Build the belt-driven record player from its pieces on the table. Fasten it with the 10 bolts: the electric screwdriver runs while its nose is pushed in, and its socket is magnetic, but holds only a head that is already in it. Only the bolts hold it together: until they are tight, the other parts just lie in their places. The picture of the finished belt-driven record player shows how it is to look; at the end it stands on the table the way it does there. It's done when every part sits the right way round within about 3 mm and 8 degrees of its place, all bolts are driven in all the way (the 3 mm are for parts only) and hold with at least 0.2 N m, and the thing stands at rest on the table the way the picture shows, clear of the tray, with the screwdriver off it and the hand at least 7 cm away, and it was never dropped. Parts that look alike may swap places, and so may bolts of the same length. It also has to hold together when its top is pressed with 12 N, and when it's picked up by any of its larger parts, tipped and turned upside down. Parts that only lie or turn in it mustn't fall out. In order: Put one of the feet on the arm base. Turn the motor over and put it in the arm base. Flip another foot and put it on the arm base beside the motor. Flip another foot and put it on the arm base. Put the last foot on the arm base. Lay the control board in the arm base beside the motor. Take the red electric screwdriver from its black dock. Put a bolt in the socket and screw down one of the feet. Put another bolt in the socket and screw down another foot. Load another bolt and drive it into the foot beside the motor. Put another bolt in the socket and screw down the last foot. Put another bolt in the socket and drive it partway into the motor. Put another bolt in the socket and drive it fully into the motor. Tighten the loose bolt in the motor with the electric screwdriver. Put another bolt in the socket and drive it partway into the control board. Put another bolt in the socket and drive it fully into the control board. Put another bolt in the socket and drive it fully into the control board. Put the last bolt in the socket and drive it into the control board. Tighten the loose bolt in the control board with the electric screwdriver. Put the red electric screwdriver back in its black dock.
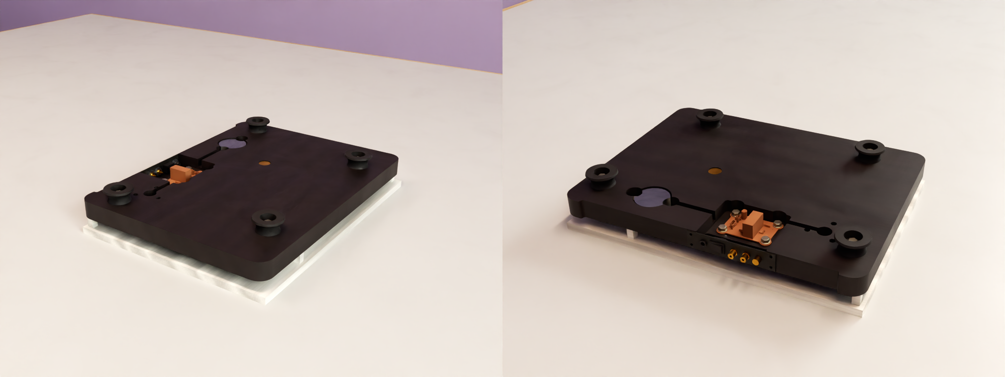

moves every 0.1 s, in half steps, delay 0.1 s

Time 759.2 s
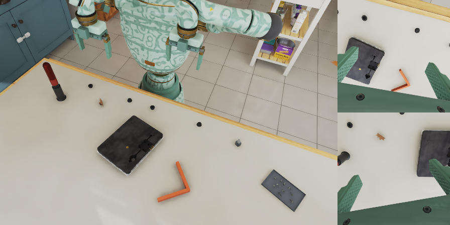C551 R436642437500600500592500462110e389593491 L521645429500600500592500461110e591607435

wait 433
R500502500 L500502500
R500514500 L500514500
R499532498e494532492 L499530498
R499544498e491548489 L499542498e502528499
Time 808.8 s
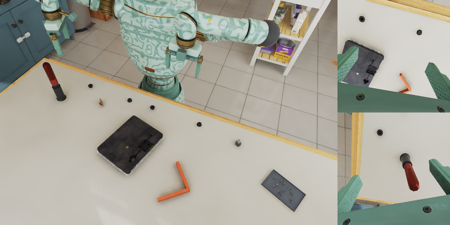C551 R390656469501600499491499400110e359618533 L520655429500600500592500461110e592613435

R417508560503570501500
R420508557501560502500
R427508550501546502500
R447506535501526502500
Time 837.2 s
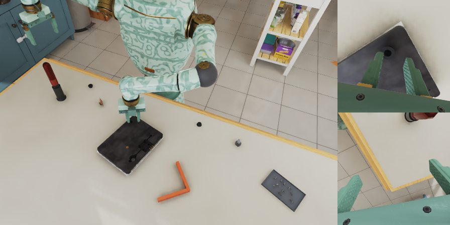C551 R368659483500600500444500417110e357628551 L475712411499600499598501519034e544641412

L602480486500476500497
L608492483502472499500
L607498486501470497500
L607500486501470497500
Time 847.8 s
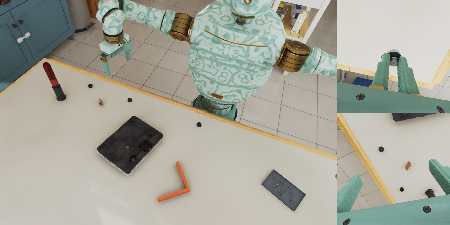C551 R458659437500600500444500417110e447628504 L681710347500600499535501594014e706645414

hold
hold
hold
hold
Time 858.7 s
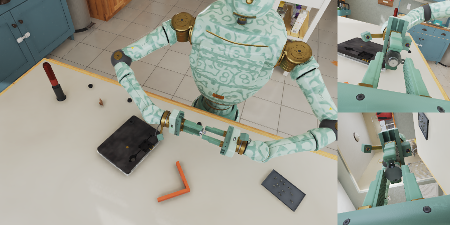C551 R541691383592499461501600500026e454669463 L544691382408500538538500592033e663673378

L520498492
L538498487e526484505
R499500503502500504500 L560496482496500495500
R497502503505500513500 L577496481492500486500
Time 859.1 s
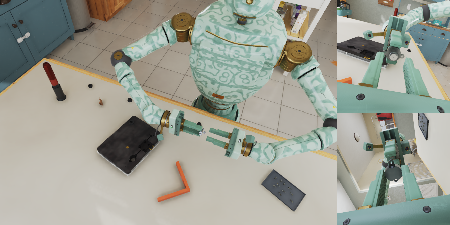C551 R541692383592500461500600500026e454669462 L552691379407502538538501593033e669669379

R492508506510498530500 L592496481484502467500
R484514509518498544500 L601498482476504452500
R477516512524500557500 L607498482471504441500
R471518514526500563500 L610498483469504435500
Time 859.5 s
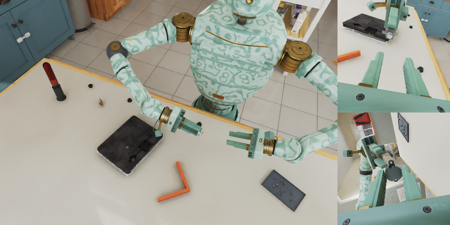C551 R537695385586538465465593514026e451649459 L576691374417543535540503592033e683650384

R467518516528498567500 L611498480467504431500
R465518515528498568500 L613500479467504431500e531438533
R460516514528500568500 L616498478467504431500
R459514517526500569500e612360452 L618494482467504431500
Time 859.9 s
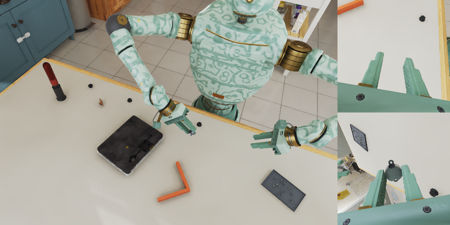C551 R530699388557579477427561530026e464612448 L600690370449583521545504589033e691637391

R458516519528500568500e603408462 L619494479468504429500e511472515
R457512516528500567500e594438465 L618490477470504432500
R455506512526500563500e585458465 L613484479476504441500
R451506507523502555500e567480464 L600486485481504454500
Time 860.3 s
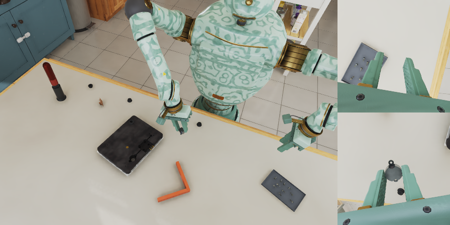C551 R521701391519598492410521538026e484597441 L622688366486599505548502588033e694633395

R438510487515504537500e526508474 L568490487489502472500
R426512468508506520500e487530484 L538492493496502484500
R419514460504510509500e458548492 L516496498
R416510455502512504500e444556500 L506496498e502506499
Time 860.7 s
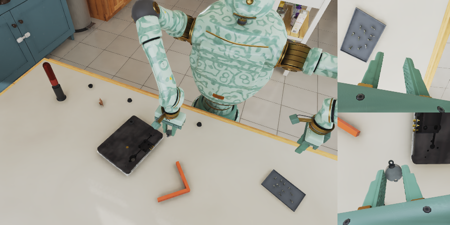C551 R505703385500600500410500543026e483602437 L632687364499600500549500587033e696633398

R414512453501514502500e442568500 L504498500
R410516451500516500500e448574500
R412522450500516500500e458576498 Le500500500
R417528452498514501500e469578493
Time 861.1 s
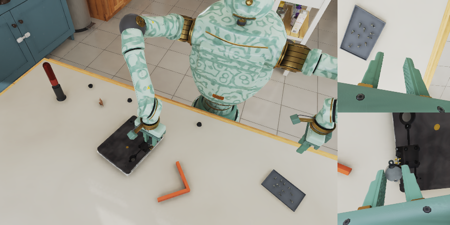C551 R484707373500600501416500554026e472618437 L632687364500600500549500587033e697635398

R425530460498512501500e481574491 Le500490500
R438540471498510501500e489570489
R463536479498506501500
R484520487e498528496 L499498498
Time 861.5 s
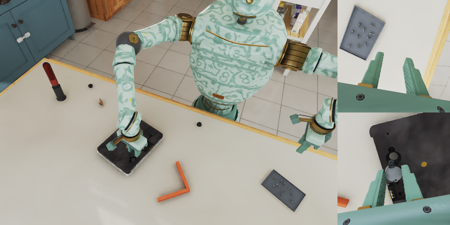C551 R473714368500600500420500560026e469632435 L632687364500600501549500587033e697634398

R499508498
R503504501500500500500
Re498508501
R502500499
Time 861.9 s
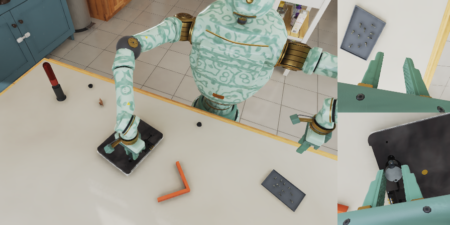C551 R473716367500600500420500559026e469634435 L633687364500600500549500587033e696633398

hold
hold
hold
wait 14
R501500502501502502500
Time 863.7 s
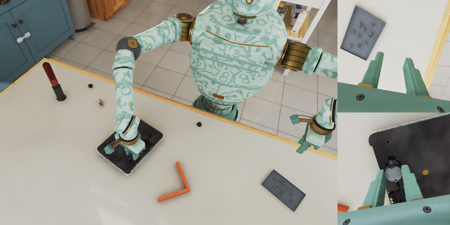C551 R473716367500600500420500560026e469635435 L633687364500600500549500587033e696633398

R501502502502502504500
R501504502502500506500
R502506504504500505500
R502508504503500503500
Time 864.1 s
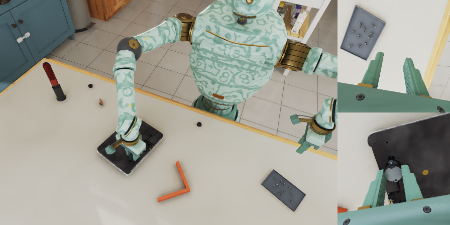C551 R473717368497600503420496560026e470635433 L633687364500600500549500587033e696633398

R499510503
R498510501501500502500
R500510500
R503510501
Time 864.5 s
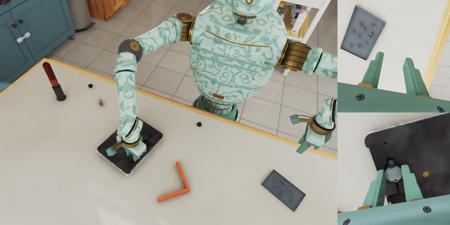C551 R473719368496600503420495560026e471636433 L632687364500600500549500587033e696633398

R503510501
R500508500
R500508500
R501498502
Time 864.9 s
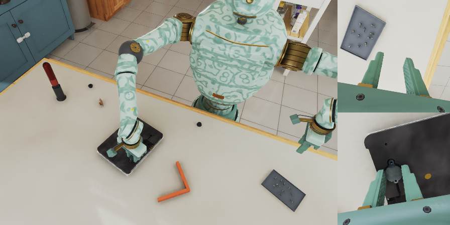C551 R473721367496600503420495560026e471637432 L633687364500600500549500587033e696633398

hold
hold
hold
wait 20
R501498502496500502500
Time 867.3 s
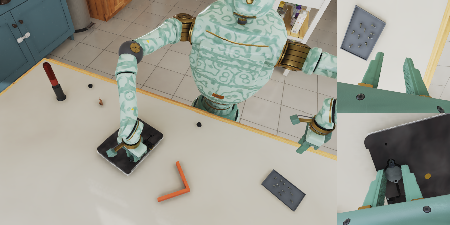C551 R473720367495600503420495560026e471637432 L632687364500600500549500587033e696633398

R500496500494500502500
R500496500492500506500
R501496502489500509500
R501498502490500506500
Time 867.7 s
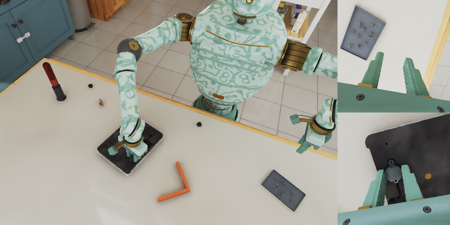C551 R473720367490599496420495560026e469635435 L633687364500600500549500587033e696633398

R500500500491500504500
R500504500
R501508502
R501510502
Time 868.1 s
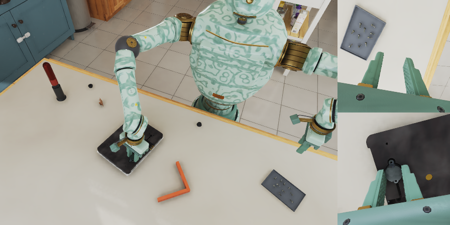C551 R473720367489599492420496560026e468634436 L633687364500600500549500587033e696633398

R501498502
hold
hold
hold
hold
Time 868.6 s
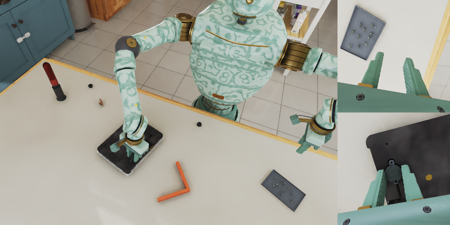C551 R473720367489599493420496560026e468634436 L632687364500600500549500587033e696633398

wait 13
R501498502
R501498502497498503500
R499496503494498507500
R499496503490498508500
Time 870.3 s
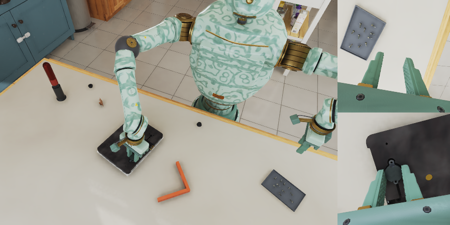C551 R473720367488599491420495560026e467634436 L633687364500600500549500587033e696633398

R500496500489498509500e488500512
R500498500490496508500
R500502500493498505500
R500504500
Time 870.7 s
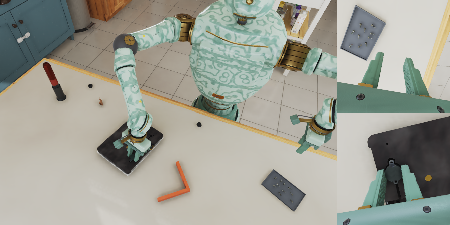C551 R473720367482597484419495559026e465633438 L632687364500600500549500587033e696634398

R501508502
hold
R500500500
hold
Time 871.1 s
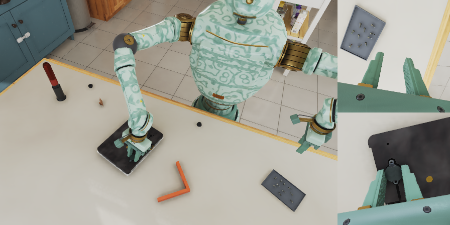C551 R473720367482597483419495559026e465634438 L633687364500600500549500587033e696634398

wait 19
R498500501
hold
hold
hold
R498502501
R498506501
R498508501
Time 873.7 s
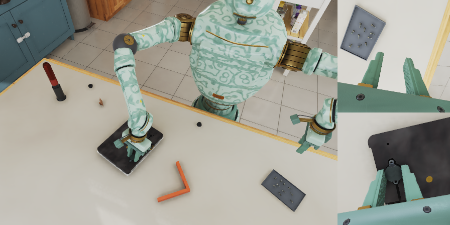C551 R473720367482597483419495559026e465634438 L633687364500600500549500587033e696634398

R498500501
hold
hold
hold
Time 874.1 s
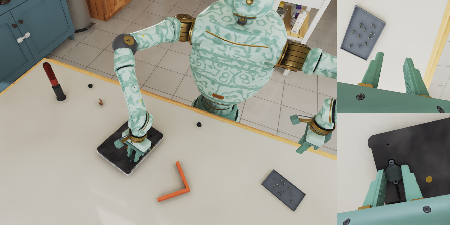C551 R473720367482597483419495559026e465634438 L633687364500600500549500587033e696634398

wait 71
R498500501500500500514
R498500501501500502510
hold
hold
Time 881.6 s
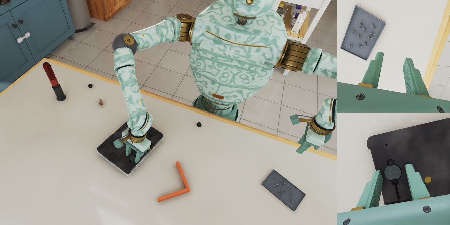C551 R472720367482597484419494559036e465634438 L632687364500600500549500587033e696634398

hold
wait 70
R502496499 L497500503
R503476501 L485504511
R503452501 L469508519
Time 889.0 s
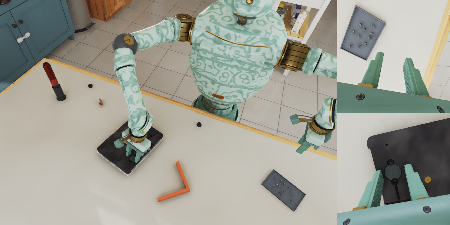C551 R472720367481597484419494559036e465632439 L632687365500600500549500587033e696633397

R501432502 L446514537500502500500
R501422502 L426520550
R501438502 L414522555500504500500
R503460501 L412522554501504502505
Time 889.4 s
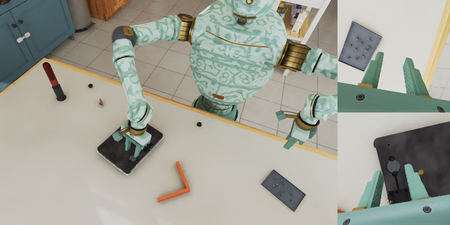C551 R473705368481597483419495559036e465624442 L619691373501600500550499587033e687629388

R502480499 L413524556501504502500e422482443
R500490500 L415524557501506502500
L414522559501506502500
L412522558501506502500
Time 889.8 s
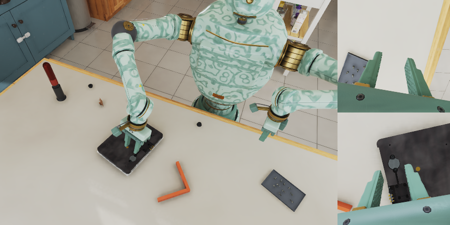C551 R473701368481597484419494559036e465623442 L600696385501600500554499584038e667627375

L411524556
L412526554499504503500
L412526554499506503500e382512477
L412526554501506502500
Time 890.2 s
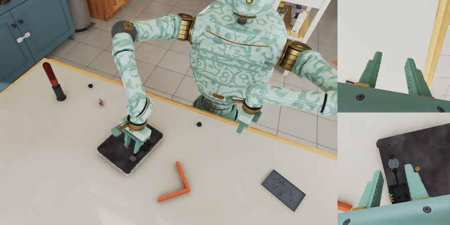C551 R473701367481597484419494559036e465623442 L579702398501600500557499582038e641629368

L412524554501504502500
L413526556501504502500
L413530556501506502500
L417536556
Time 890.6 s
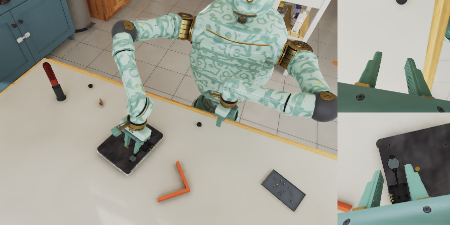C551 R473701367481597484419494559036e465622442 L562707409501600501560499580038e616634369

L428546547499504503500
L444552536
L467542520
L486528508
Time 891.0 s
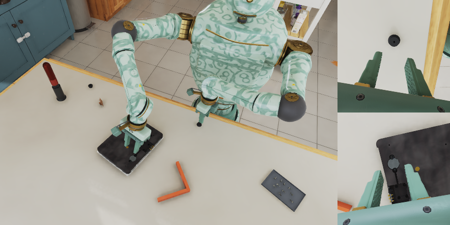C551 R473701368481597484419494559036e465622442 L548718418501600500562499579038e601642374

L494514502
L498506501
hold
hold
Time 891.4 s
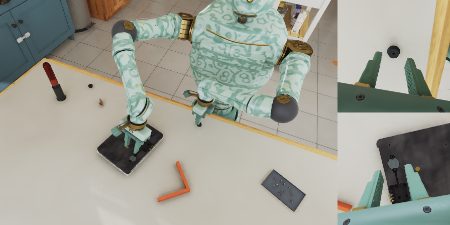C551 R473701368481597484419494559036e465622442 L547720418500600500561500579038e600643374

hold
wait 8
L501508502
L501518502
L501528502
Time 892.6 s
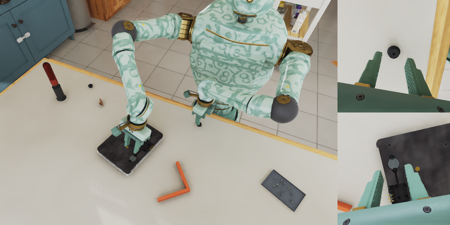C551 R473701368481597484419494559036e465622442 L547722418500600500561500579038e600645374

L501532502
L500526500
L500514500
hold
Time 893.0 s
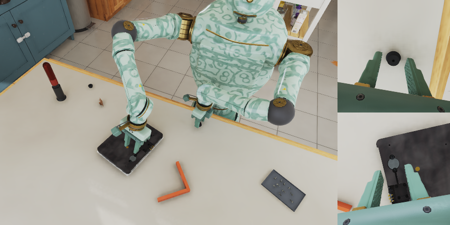C551 R473701368481597484419494559036e465622442 L547728419500600500561499579038e600648375

hold
L501500502500500500497
hold
hold
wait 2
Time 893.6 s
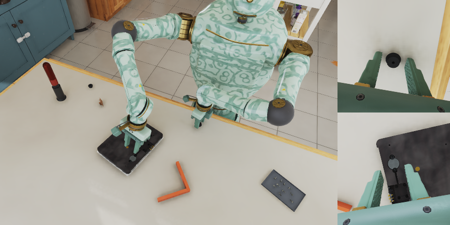C551 R473701368481597484419494559036e465622442 L547728419500600500561499579035e599648375

hold
L500498500500500500497
hold
L500500500500500500497
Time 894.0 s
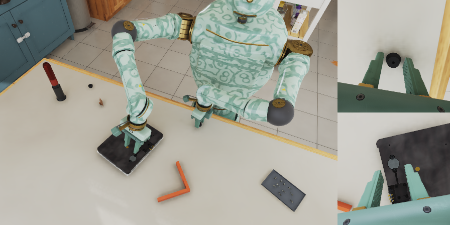C551 R473701368481597484419494559036e465622442 L547728419500600500562499579029e600648375

hold
L501500502500500500497
hold
L501498502500500500497
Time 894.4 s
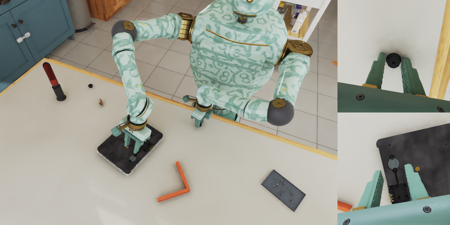C551 R473701368481597484419494559036e465622442 L547728419500600501561499579026e599648375

hold
L502498499500500500497
hold
L500500500500500500497
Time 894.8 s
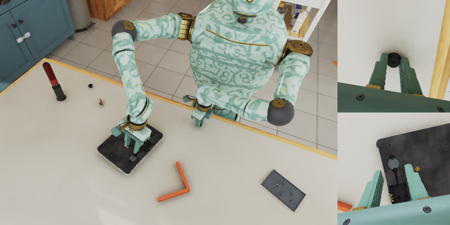C551 R473701368481597484419494559036e465622442 L548728418500600501561499579020e600648375

hold
L501500502500500500497
hold
hold
hold
L501500502500500500497
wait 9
R503498501 L500498500
R510498504498500496500 L500490500502500504500
R523498508497498493500 L498478501503500507500
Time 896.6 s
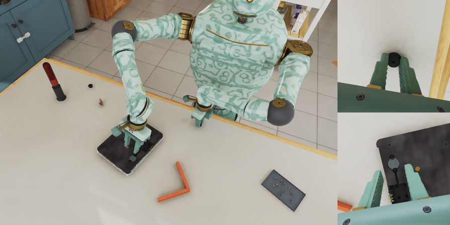C551 R474701368482597483419495559036e465622442 L547727418500600501561499579019e600648374

R544498512492494482500 L496460502508496518500
R563498517486492467500 L493442503513494531500
R576496521479488450500 L489430500521492545500
R580492521476486441505 L488426496527490556500
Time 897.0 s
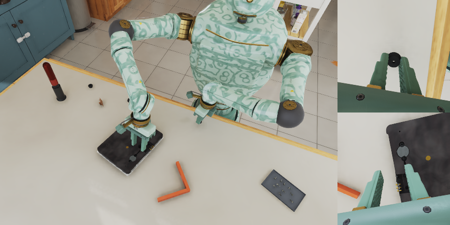C551 R486701371506596474418520553036e458627450 L546716419477597510558505582019e614647369

R582488520475484435500 L487432484529490559500
R586486521474482433497 L487438469531490559500
R585484521473484435500 L489448453533492560500
R583482522472484433500 L493458442533494560500
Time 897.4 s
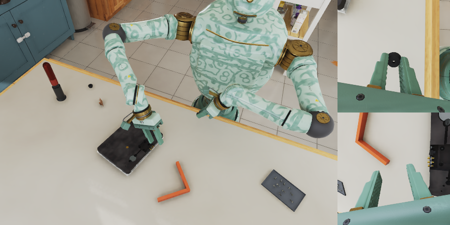C551 R502699375547580462429560538038e450642463 L543703414443578525550509586019e644659369

R583480524472484433500 L496466437533494560500
R581480523472484433500 L494468433535492559500e583570548
R577478524475484435500 L494472429534492557500e556598561
R572478527476486436500 L495478426532494556500
